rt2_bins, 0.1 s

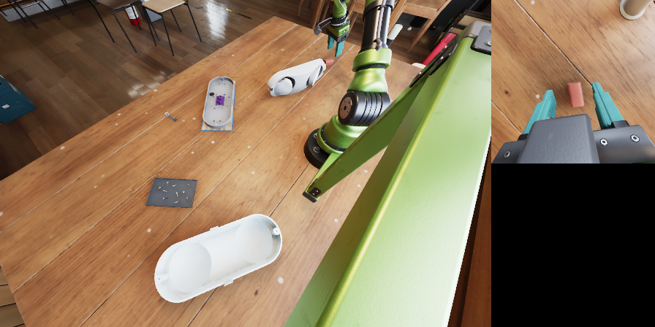R 253 -518 76, -19 -32 -93, -85 52 -1, 58. Camera 21 451 527, 30 -36 -88, -77 -64 0

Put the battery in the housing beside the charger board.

0 128 127 127 128 129 128 98
